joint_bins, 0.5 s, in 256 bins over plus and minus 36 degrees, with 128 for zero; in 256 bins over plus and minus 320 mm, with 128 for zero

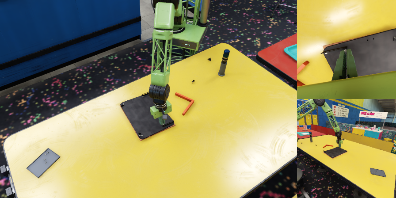R joints -13 50 103 15 20 -51, 869 206 789, 9 12 -99, 77 -64 0, 5. Torso joints 630. Base. Camera 1713 502 1971, -62 -28 -73, -38 92 -3

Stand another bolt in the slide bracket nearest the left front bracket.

128 130 128 130 126 126 1 128 128 128 128
